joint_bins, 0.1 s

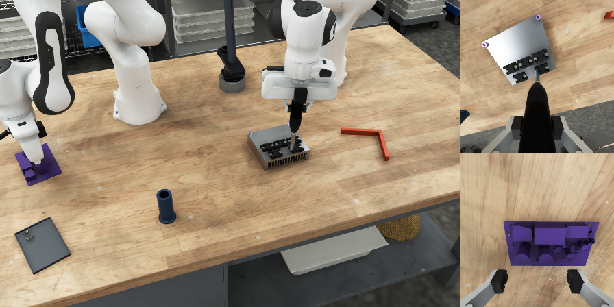R joints -38 9 -20 158 13 14 -176, 248 -697 74, 0 0 -100, -96 -28 0, 74. L joints 17 1 22 140 -4 35 23, 446 44 202, 8 -2 -100, 34 94 1, 34. Camera 1307 -427 917, -70 22 -68, 30 95 0

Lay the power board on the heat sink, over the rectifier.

126 131 131 127 132 126 125 235 128 128 128 128 128 128 128 0
